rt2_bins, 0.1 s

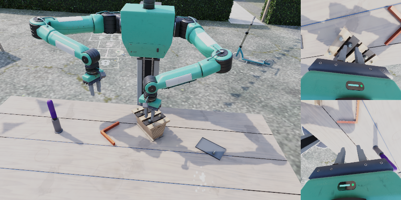R 483 -251 1010, 0 0 -100, 87 -50 0, 37. L 546 56 915, -1 0 -100, -36 -93 0, 25. Base. Camera 1412 95 1659, -81 -4 -59, -7 100 4

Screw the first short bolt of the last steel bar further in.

0 128 128 128 128 128 128 169 128 128 126 127 127 128 196 128 128 128
